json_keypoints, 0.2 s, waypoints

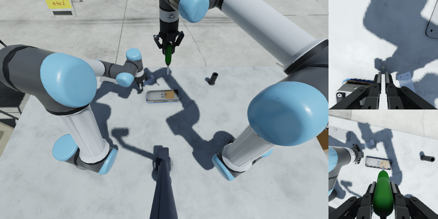R 471 -32 366, 0 -1 -100, 19 -98 1, 31. L 494 143 40, 1 0 -100, 98 17 1, 7. Camera -96 -1 845, 46 -1 -89, -2 -100 0
{"right": {"points": [471.7, -31.1, 485.9, 466.5, -6.7, 365.8, 476.2, -57.0, 366.0]}, "left": {"points": [492.9, 142.8, 159.8, 507.1, 145.4, 39.9, 480.2, 140.6, 39.7]}}

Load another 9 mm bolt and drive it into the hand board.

{"right": {"points": [471.6, -31.4, 486.8, 467.4, -11.7, 366.7, 475.2, -52.4, 366.9]}, "left": {"points": [493.0, 142.7, 155.2, 507.8, 145.3, 35.3, 479.6, 140.3, 35.1]}}
